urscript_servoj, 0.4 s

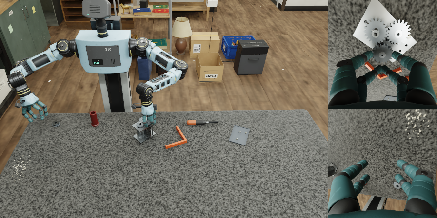R joints 45 64 -30 104 84 -91 128, 504 -310 206, 23 28 -93, -12 -94 -32, 59, tips 19 -38 131, 19 38 131, -19 38 131, -19 -38 131. L joints 62 58 -64 107 71 -100 34, 463 285 123, 1 11 -99, -98 17 1, 36, tips 18 26 130, 19 -26 130, -19 -6 130, -19 4 130. Torso joints 659. Base. Camera 1596 346 1146, -77 1 -63, 2 100 0
servoj([0.7812, 1.1205, -0.5241, 1.8087, 1.4616, -1.5848, 2.2312]) # right
rq_move(120) # right
set_thumb([0.019, -0.038, 0.131]) # right
set_index([0.019, 0.038, 0.131]) # right
set_middle([-0.019, 0.038, 0.131]) # right
set_ring([-0.019, -0.038, 0.131]) # right
servoj([1.0759, 1.0095, -1.1120, 1.8622, 1.2428, -1.7425, 0.5943]) # left
rq_move(173) # left
set_thumb([0.018, 0.026, 0.130]) # left
set_index([0.019, -0.026, 0.130]) # left
set_middle([-0.019, -0.006, 0.130]) # left
set_ring([-0.019, 0.004, 0.130]) # left
set_torso([0.659])
set_base([0.000, 0.000, 0.0000])

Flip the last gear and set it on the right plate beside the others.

set_thumb([0.019, -0.037, 0.131]) # right
servoj([1.0674, 1.0156, -1.1029, 1.8611, 1.2545, -1.7270, 0.5987]) # left
rq_move(206) # left
set_thumb([0.018, 0.001, 0.121]) # left
set_index([0.024, 0.012, 0.112]) # left
set_middle([-0.019, 0.027, 0.106]) # left
set_ring([-0.019, -0.030, 0.105]) # left
